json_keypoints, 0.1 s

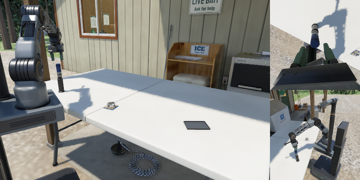R 283 470 255, 0 -1 -100, 90 -43 0, 50. Base. Camera 25 -971 475, 52 79 -32, 84 -55 0
{"arm": {"points": [282.5, 470.7, 375.3, 251.0, 484.9, 255.2, 314.1, 455.2, 255.4]}, "base": [0.0, 0.0, 0.000]}

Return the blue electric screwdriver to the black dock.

{"done": true}
